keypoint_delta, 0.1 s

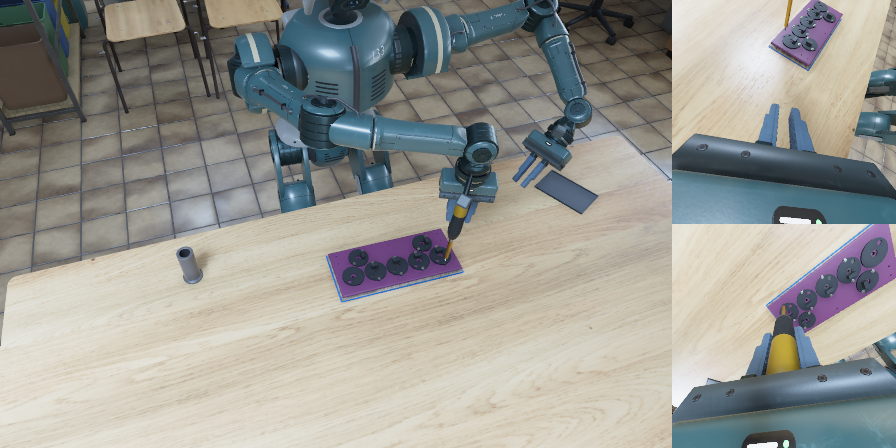R 276 827 717, 0 100 1, -99 0 12, 30. L 483 907 907, -60 66 -46, -61 0 79, 15. Base. Camera 1031, 1 77 64, 100 -1 0

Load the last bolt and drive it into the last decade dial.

R500507502471500504529500496 L500500500500500500500500500 B500500500
